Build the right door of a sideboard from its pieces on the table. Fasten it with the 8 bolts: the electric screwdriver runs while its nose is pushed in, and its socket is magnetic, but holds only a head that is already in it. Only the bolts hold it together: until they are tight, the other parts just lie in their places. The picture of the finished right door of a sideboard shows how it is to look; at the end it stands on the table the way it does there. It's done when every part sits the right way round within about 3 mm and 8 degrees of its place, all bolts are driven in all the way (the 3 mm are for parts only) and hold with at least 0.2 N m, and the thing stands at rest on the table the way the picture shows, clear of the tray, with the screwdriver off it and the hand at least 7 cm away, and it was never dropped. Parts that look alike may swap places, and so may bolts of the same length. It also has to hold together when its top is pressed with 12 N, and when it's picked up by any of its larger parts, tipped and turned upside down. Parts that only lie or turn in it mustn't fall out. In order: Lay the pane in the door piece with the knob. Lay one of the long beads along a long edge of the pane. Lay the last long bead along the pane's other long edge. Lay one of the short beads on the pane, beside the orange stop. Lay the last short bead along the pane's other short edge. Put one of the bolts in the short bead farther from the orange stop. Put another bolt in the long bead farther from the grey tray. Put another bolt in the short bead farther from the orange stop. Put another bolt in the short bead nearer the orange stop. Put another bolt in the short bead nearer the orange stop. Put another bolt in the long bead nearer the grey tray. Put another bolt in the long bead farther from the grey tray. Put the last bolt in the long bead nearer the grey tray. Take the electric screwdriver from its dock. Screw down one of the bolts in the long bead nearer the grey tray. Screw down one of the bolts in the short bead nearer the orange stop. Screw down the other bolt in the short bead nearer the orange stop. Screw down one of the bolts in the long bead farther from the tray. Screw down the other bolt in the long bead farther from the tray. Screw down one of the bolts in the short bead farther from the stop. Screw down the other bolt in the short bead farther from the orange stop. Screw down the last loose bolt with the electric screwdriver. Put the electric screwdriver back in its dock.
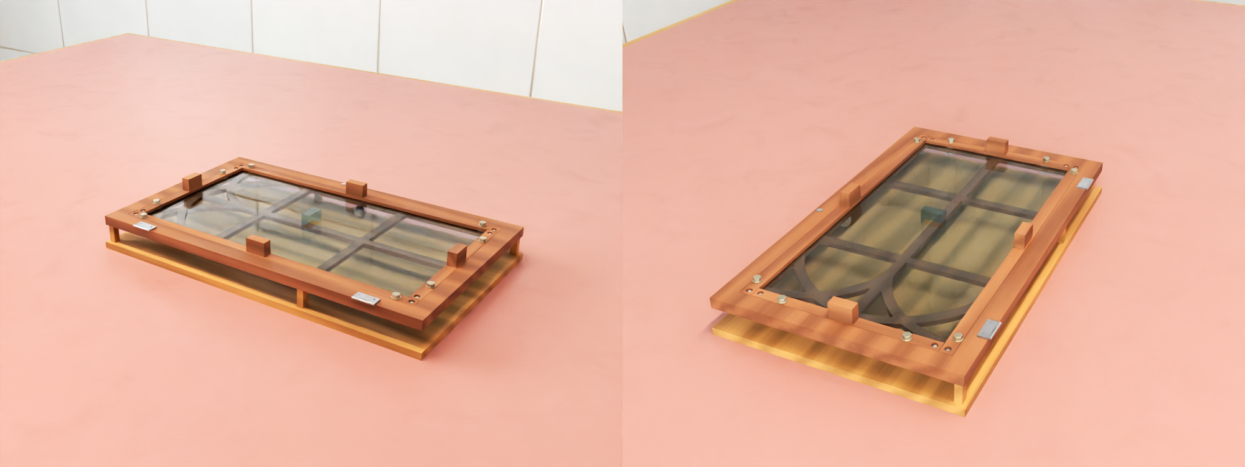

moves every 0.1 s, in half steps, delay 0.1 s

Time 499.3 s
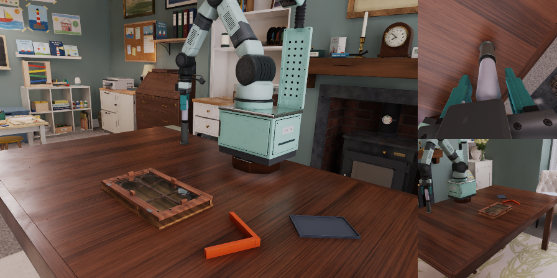C514 R472552610499600500511500599054e512429581

R502420500
R506418496
R517428483
R528448472
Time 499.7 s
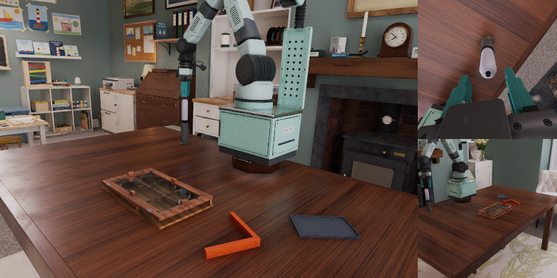C514 R473536609499600501511500599054e520422573

R532466468
R530480470
R524490476
R517494485
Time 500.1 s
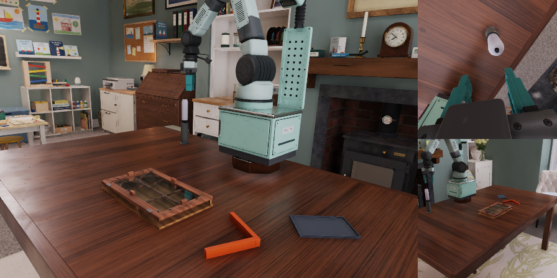C514 R479529603499600500511500599054e527417564

R509496491
hold
R500500500
hold
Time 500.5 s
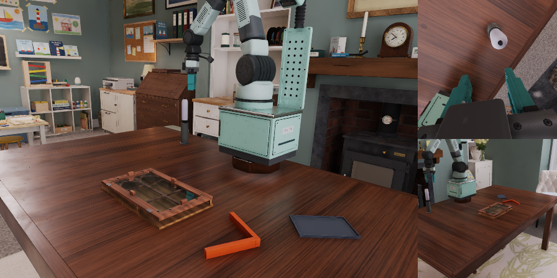C514 R481528601499600500511500599054e528416561

hold
hold
hold
hold
